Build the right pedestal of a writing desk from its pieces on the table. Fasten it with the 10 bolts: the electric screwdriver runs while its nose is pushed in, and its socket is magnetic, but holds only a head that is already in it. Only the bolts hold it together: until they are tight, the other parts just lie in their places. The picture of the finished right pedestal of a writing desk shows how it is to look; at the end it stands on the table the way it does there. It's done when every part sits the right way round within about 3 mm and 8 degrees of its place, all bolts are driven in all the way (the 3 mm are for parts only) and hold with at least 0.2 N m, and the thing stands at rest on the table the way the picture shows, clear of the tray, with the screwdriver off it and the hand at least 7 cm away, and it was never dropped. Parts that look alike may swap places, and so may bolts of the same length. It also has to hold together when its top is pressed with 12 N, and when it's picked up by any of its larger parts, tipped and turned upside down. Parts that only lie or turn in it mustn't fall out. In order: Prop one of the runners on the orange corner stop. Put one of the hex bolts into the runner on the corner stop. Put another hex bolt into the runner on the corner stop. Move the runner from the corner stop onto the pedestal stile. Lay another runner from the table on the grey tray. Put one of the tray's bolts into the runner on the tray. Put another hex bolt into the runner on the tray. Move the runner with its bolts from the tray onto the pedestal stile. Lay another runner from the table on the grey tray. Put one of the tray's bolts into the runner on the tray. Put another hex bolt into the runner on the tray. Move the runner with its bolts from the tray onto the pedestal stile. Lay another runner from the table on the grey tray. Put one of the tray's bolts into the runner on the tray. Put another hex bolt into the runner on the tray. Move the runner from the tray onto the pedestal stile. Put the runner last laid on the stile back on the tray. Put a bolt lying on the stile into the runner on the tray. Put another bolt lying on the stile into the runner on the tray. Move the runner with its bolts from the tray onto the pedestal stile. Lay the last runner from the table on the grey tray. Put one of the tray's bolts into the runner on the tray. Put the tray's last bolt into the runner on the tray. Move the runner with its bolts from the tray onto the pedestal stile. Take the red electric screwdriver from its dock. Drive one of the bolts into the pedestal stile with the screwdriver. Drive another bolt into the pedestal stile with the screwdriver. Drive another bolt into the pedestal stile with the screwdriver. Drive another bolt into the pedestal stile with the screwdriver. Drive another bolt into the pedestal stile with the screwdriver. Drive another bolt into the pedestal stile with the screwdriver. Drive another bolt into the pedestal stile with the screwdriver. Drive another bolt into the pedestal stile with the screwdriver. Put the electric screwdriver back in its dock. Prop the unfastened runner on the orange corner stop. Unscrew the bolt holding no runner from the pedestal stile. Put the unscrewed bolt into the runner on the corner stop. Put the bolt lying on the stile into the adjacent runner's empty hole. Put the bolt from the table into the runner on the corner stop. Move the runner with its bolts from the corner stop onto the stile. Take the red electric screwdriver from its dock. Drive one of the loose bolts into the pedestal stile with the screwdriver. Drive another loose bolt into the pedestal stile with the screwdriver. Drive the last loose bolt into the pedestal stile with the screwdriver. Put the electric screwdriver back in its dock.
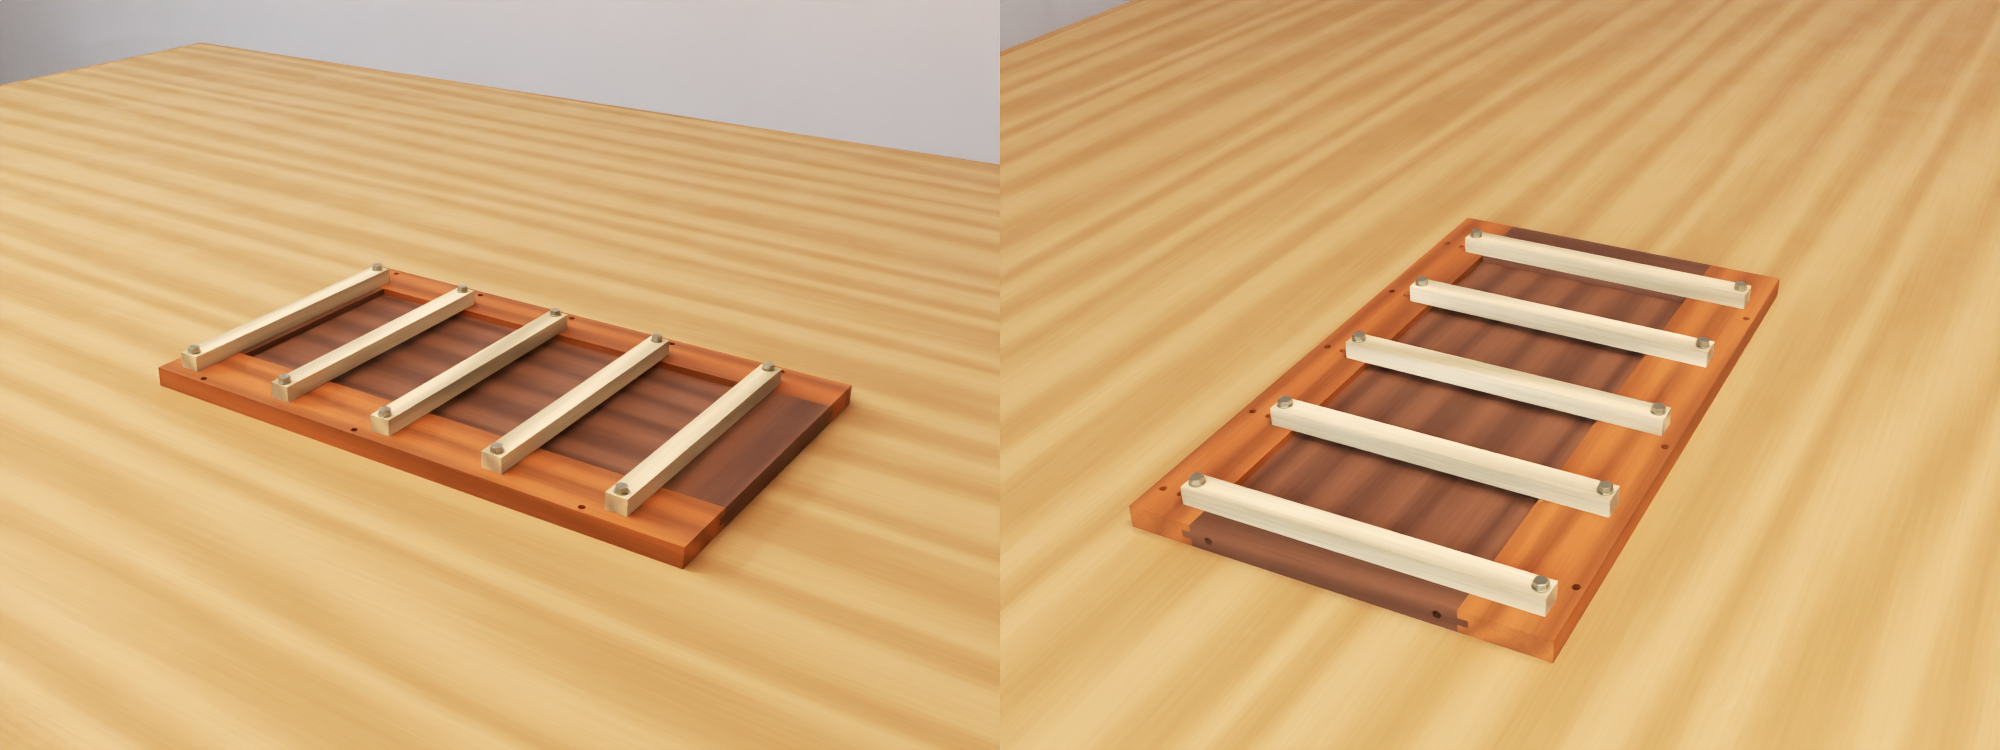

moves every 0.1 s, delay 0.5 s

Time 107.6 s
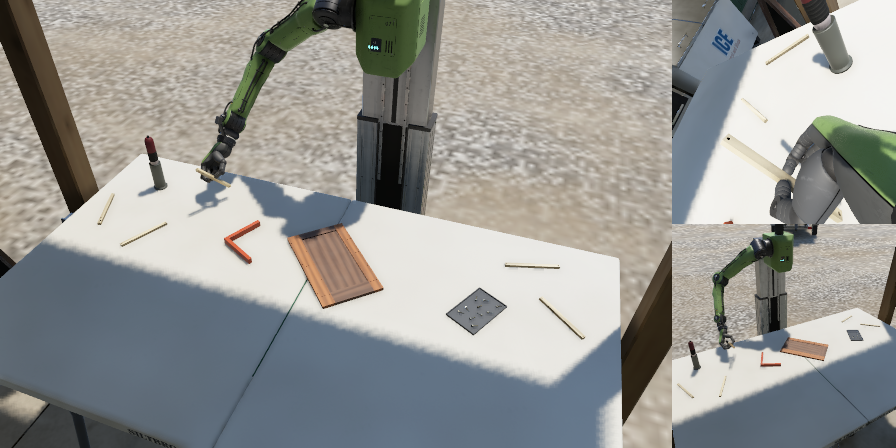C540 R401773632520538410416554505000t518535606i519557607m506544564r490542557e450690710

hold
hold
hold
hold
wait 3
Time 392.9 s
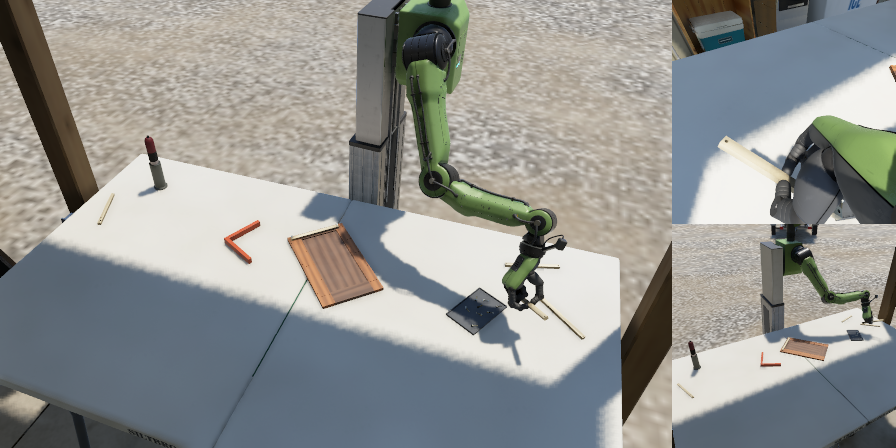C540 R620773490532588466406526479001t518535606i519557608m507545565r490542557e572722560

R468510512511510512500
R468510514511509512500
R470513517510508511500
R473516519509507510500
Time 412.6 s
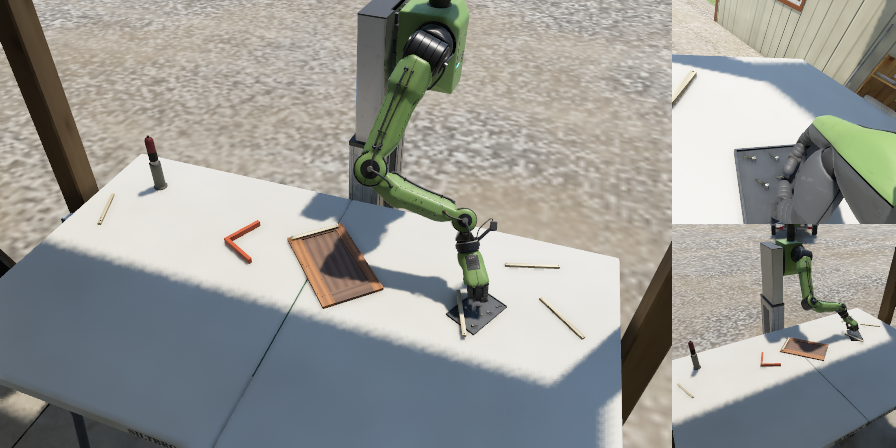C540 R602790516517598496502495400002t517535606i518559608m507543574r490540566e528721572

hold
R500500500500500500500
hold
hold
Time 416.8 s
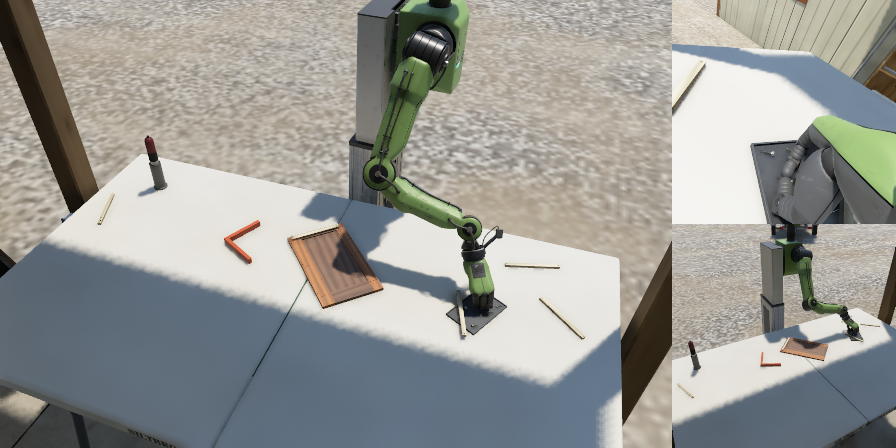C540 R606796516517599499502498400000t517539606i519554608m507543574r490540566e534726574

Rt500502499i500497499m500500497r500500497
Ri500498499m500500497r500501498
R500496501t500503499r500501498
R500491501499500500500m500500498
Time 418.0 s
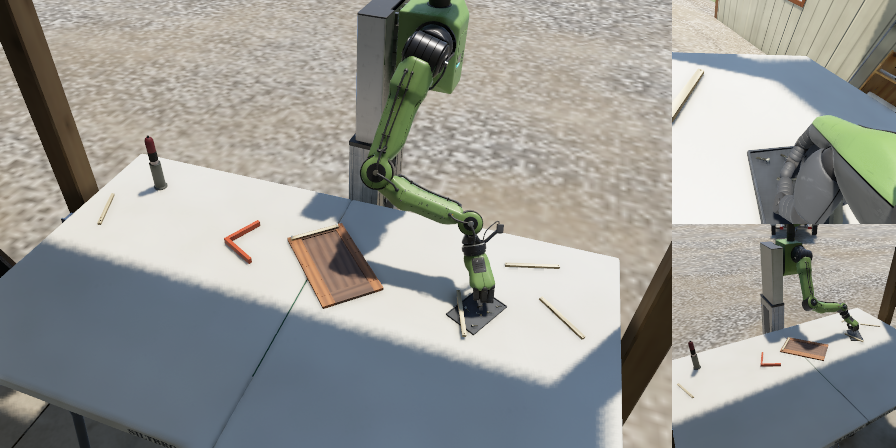C540 R606791516517599497501497400000t518539606i519552608m507544568r490541561e531724573

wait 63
R500500500500499500500
R501498499499497501500
R501497497498494501500
R503495496496490502500
R504495496495488503500
R505494495495486503500
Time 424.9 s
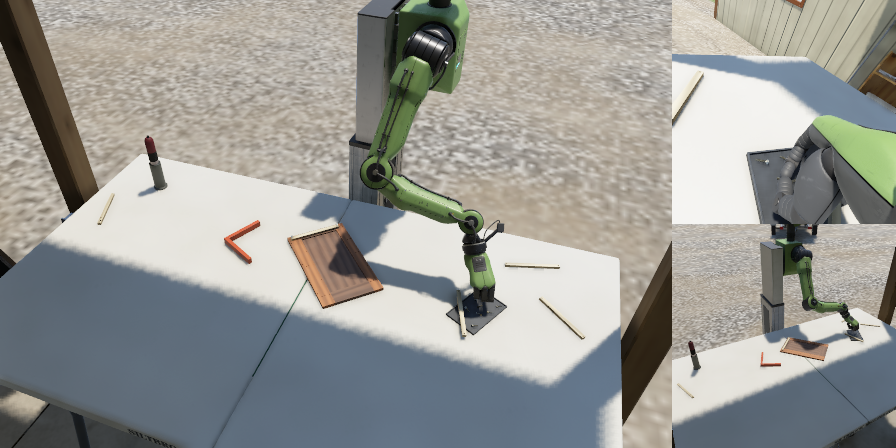C540 R606791516517599497501497400000t518539606i519552608m507544568r490541561e531724573

R505493494494485504500
R505493494493485504500t500502500
R506493495493485504500
R506493495493485504500
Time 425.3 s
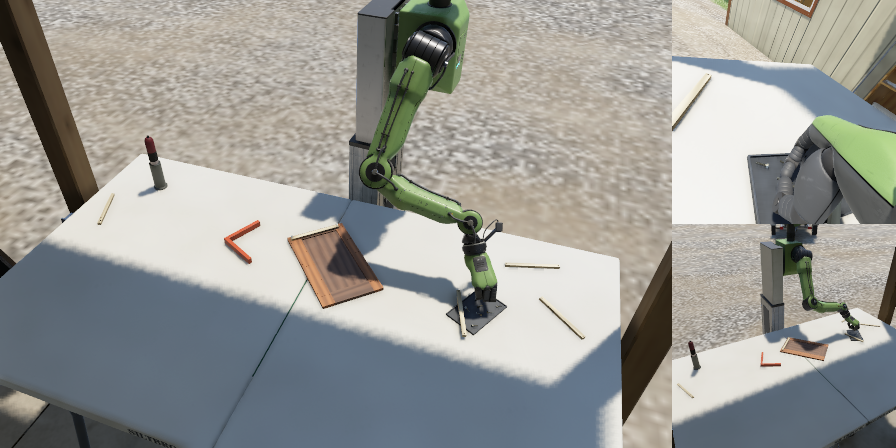C540 R607790514515599495513493401000t518539606i519552608m507544568r490541561e530722571

R506492495493485504500t500502499
R506492495492486504500
R506492495492486504500
R505493495492486504500
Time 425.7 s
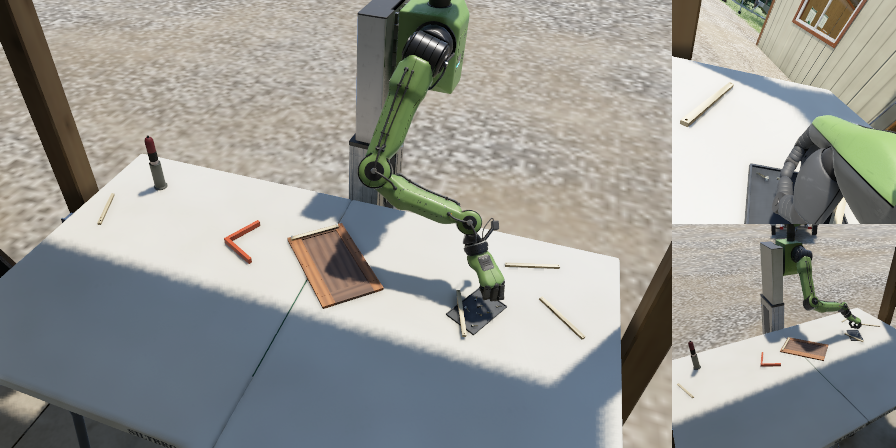C540 R609787512511599488535485407000t518539606i519552608m507544568r490541561e529721569

R504493495492486504500
R504494496492487503500
R504495496493489503500
R503496497495492502500
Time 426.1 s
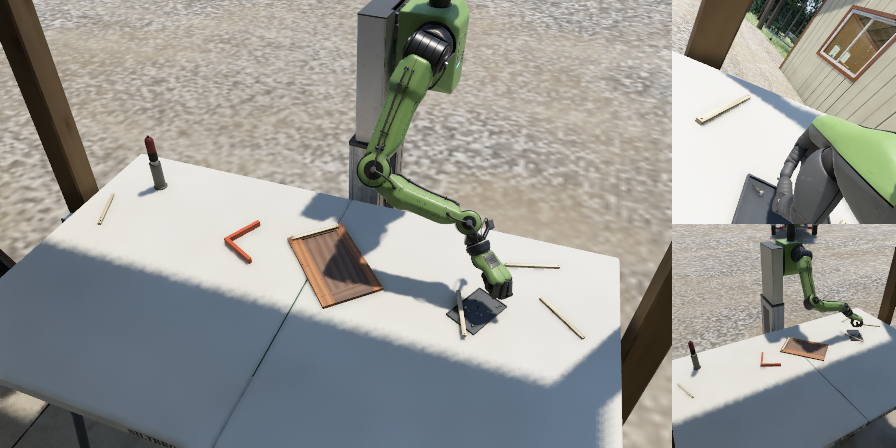C540 R612783509508597479555478420000t518539606i519552608m507544568r490541561e529719567

R503497498496495501500
hold
R500499500
R500499500500500500500
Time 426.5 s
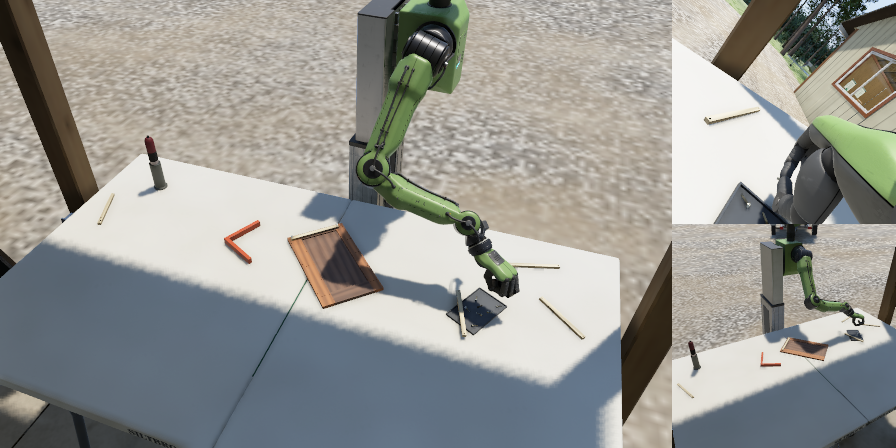C540 R614781507508595469572473436000t518539606i519552608m507544568r490541561e528717565

R500500500
hold
hold
B503500498
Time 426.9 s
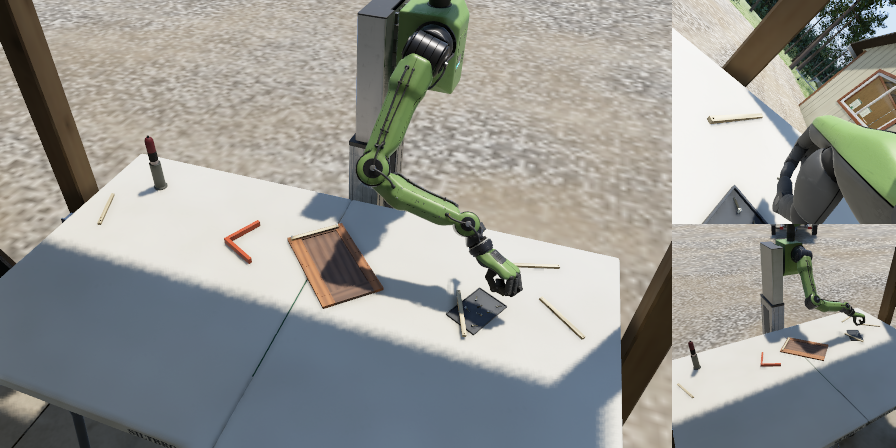C540 R615779506508593465576472442000t518539606i519552608m507544568r490541561e528716565

R498500500 B506500496
R497500498 B509500494
R496500498500501500500 B512500492
R496500499 B513500491
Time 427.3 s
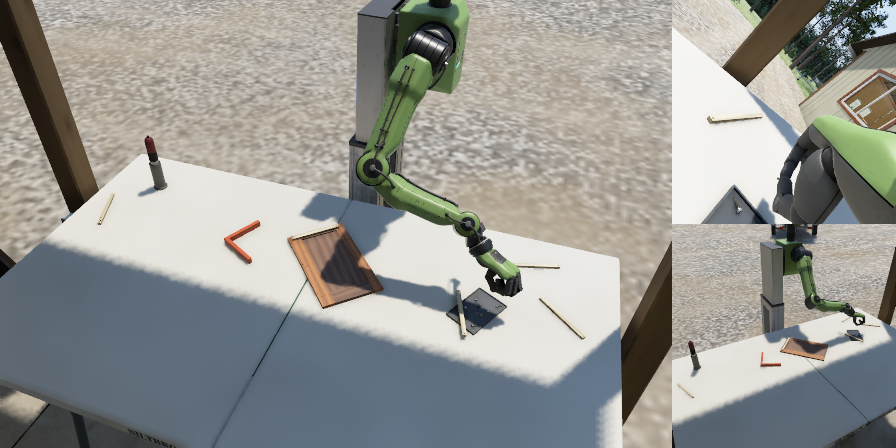C540 R615779506508593465576472442000t518539606i519552608m507544568r490541561e528716565

R498500499 B511500492
R500499500500500500500 B508500494
R502499501 B505500496
R503499502
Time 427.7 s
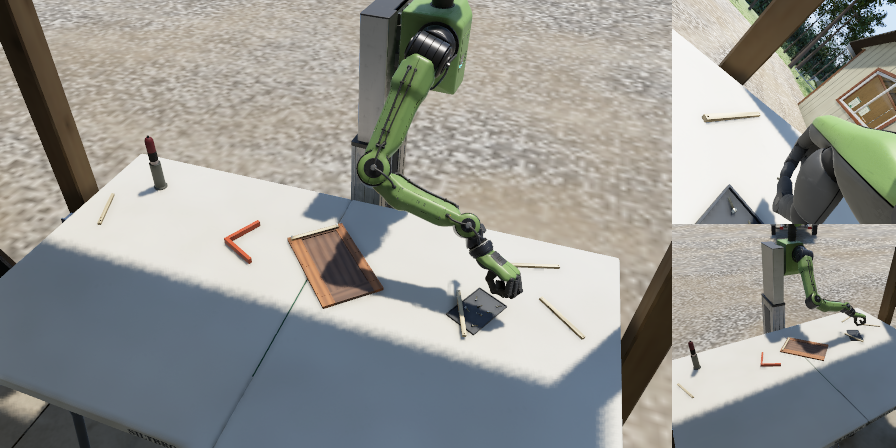C540 R614779503508594466575472440000t518539606i519552608m507544568r490541561e529715563

R504500502499499500500
R505500502
hold
R501500501
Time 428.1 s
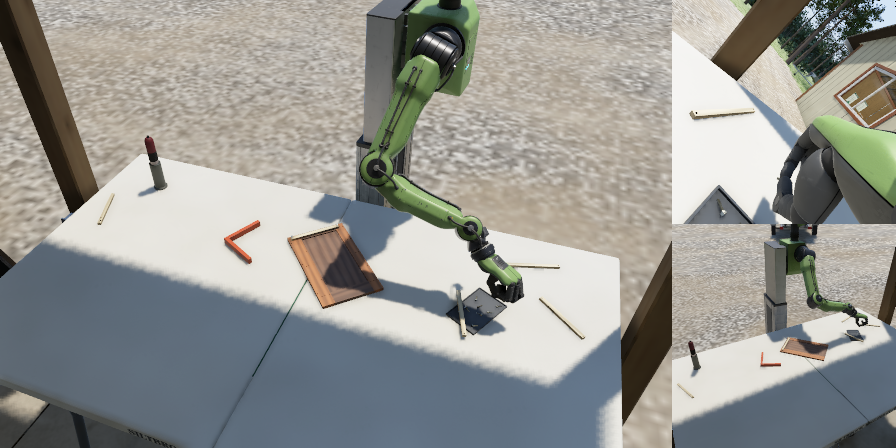C540 R614779500507594466574472438000t518539606i519552608m507544568r490541561e530715562

hold
hold
hold
hold
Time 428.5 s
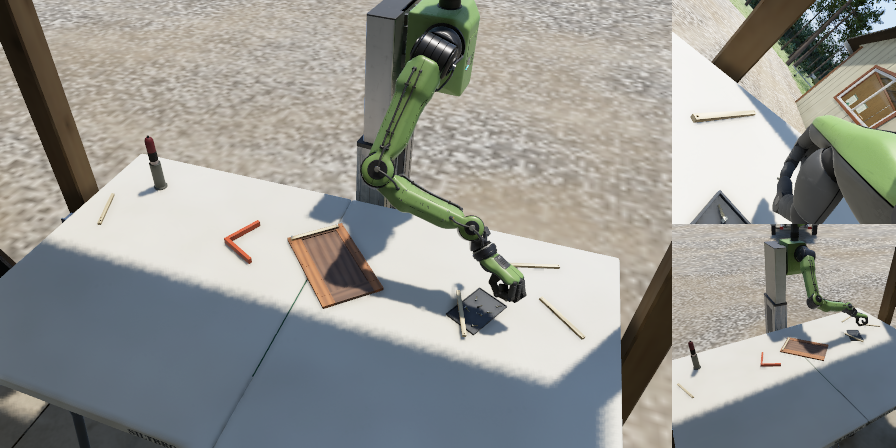C540 R616779501507593465574471439000t518539606i519552608m507544568r490541561e531717563

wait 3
R499500501499499501500
R498501502498496502500
R496502503497493503500
R494503505495490505500
R493503507494488506500
R492504508493487507500
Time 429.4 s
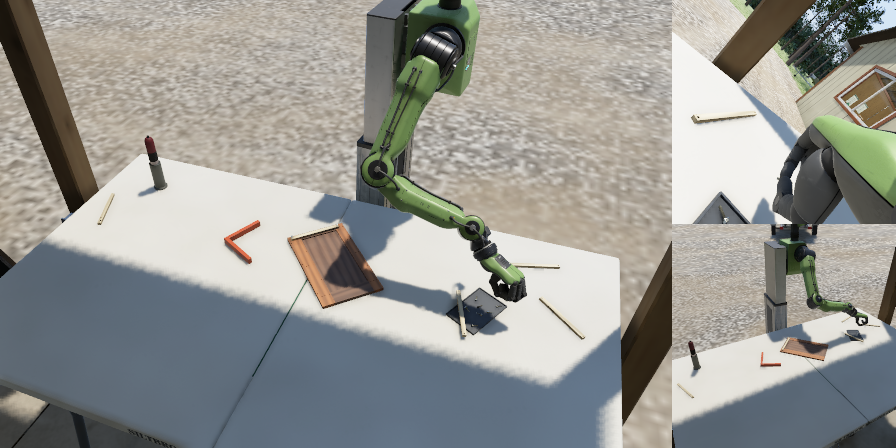C540 R616779501507593465574472439000t518539606i519552608m507544568r490541561e531716563

R492504508493486507500
R491504508493485507500
R490504508493485507500
R490504509493486507500
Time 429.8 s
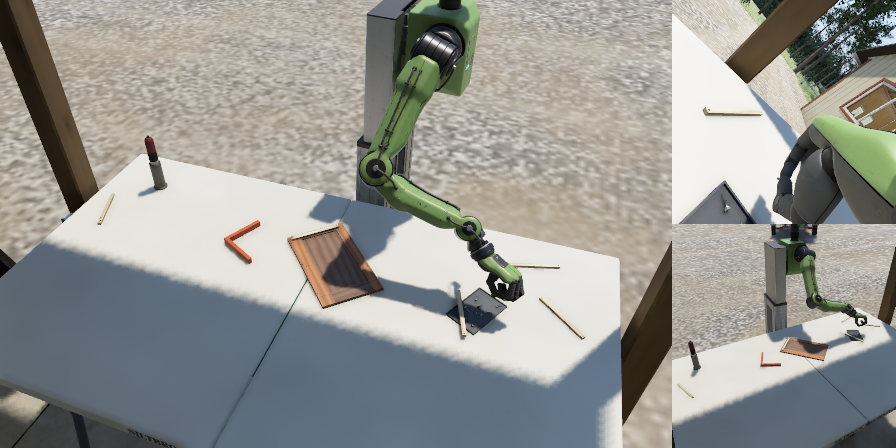C540 R614780503506592460583473451000t518539606i519552608m507544568r490541561e528715563

R491504509493486506500
R491503508492485506500
R490504508492485506500
R489504509492485506500
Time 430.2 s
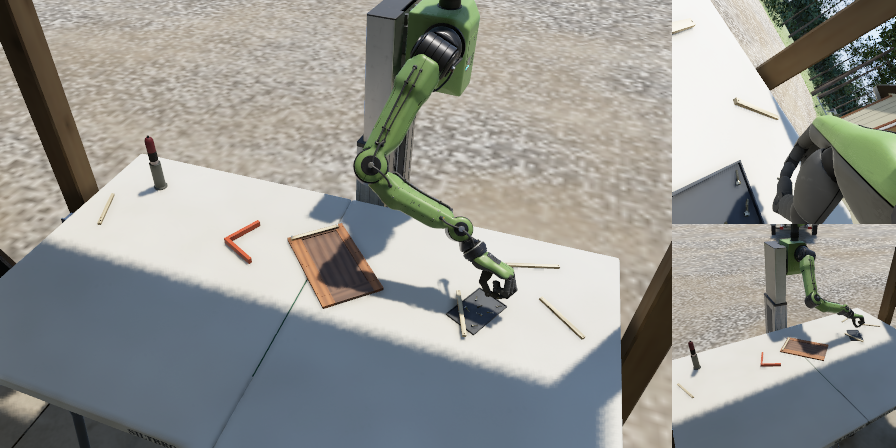C540 R610782506506587451594478472000t518539606i519552608m507544568r490541561e524712564

R489504509492486506500
R489504509492486505500
R489504510492485505500
R489504510492485505500
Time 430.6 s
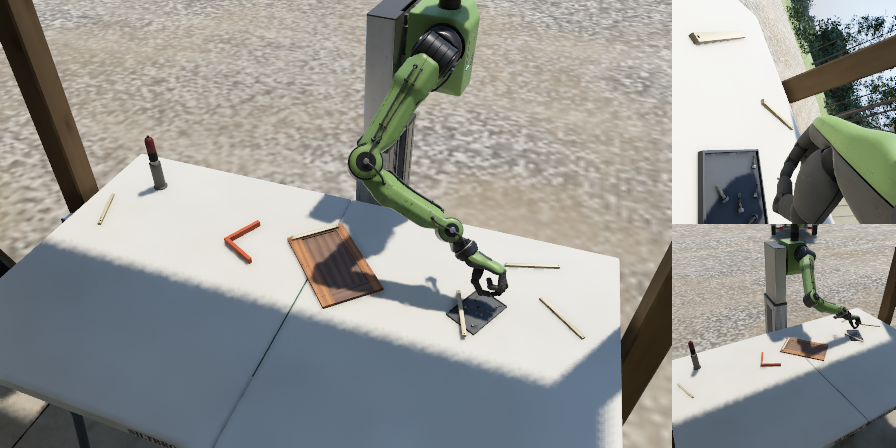C540 R607783509510581443599485496000t518539606i519552608m507544568r490541561e520709564

R488504510492486504500
R488504510491486504500
R488504510491485504500
R487504511491485503500
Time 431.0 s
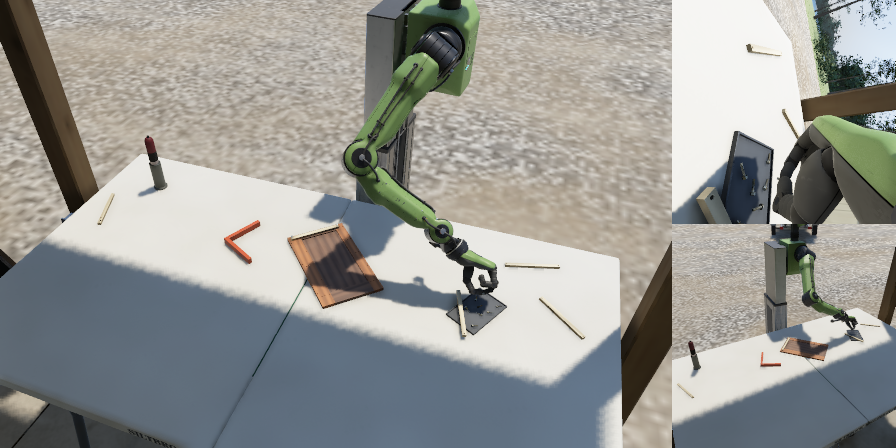C540 R603785512516576437598493516000t518539606i519552608m507544568r490541561e518707564

R488504510491486503500
R488504510491488503500
R491503509493490502500
R493502506495493501500
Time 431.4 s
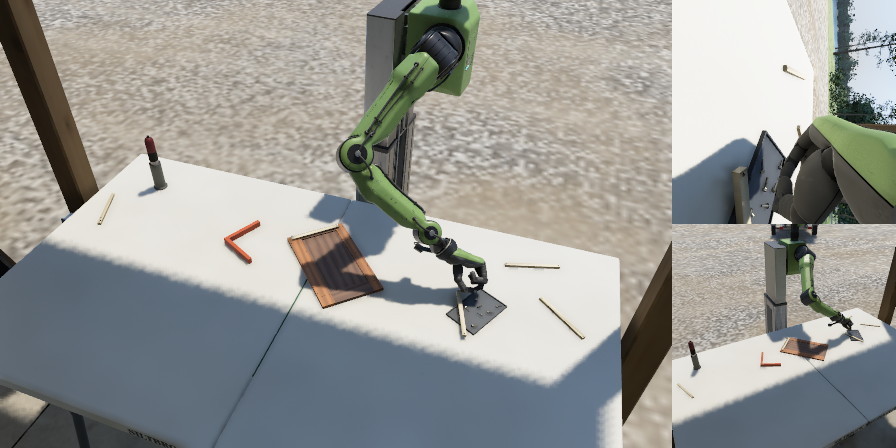C540 R597787517527567431591505540000t518539606i519552608m507544568r490541561e514703566

R496501503497496501500
R498500502
hold
R500500500500500500500
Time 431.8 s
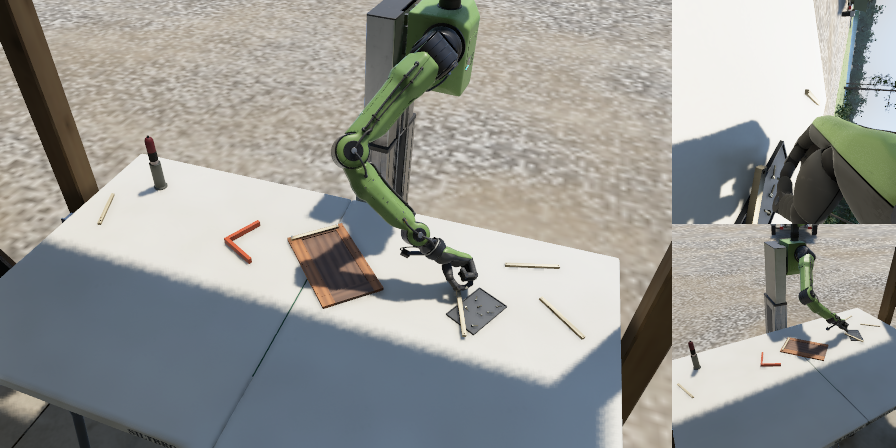C540 R593788522538559429581515556000t518539606i519552608m507544568r490541561e511702567

hold
hold
hold
hold
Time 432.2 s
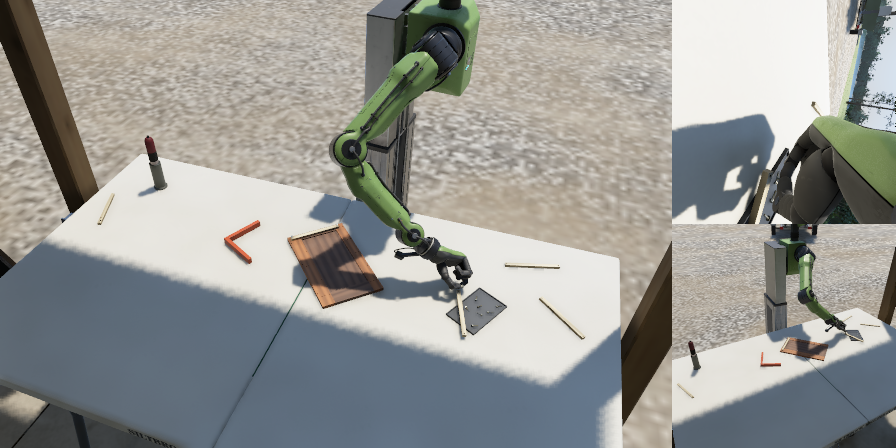C540 R591789523541557429578518560000t518539606i519552608m507544568r490541561e510701567

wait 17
R499502500501501500500
R499503500501502499500
R499503500501502499500
R499503500500502500500
hold
R500501500500501500500
R500501500
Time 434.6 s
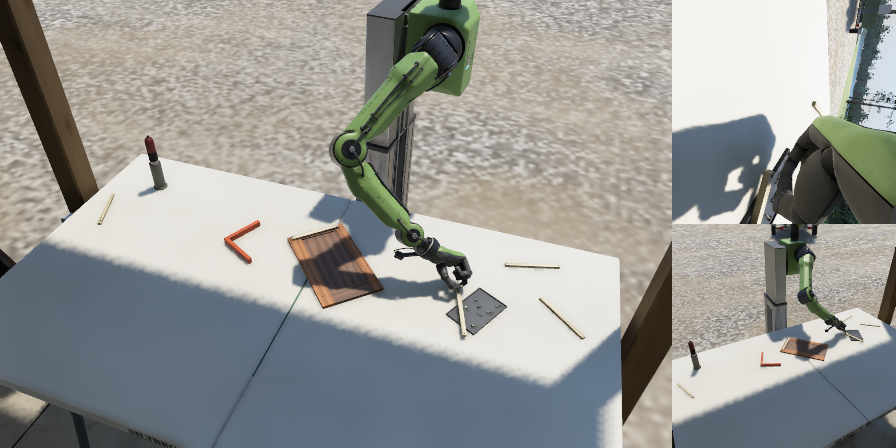C540 R591790523541557429579517559000t518539606i519552608m507544568r490541561e510702568

R501501500500501500500
hold
R501500499
R501500499500501500500
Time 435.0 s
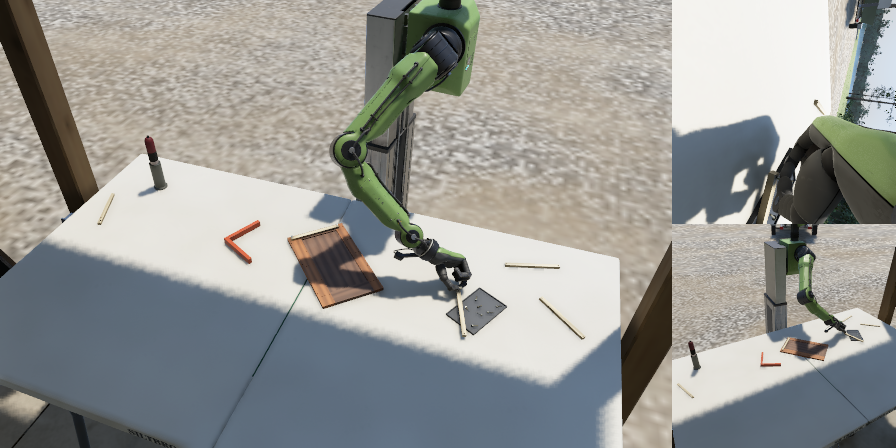C540 R590791523539557428580517557000t518539606i519552608m507544568r490541561e511703569

R501501500
hold
hold
hold
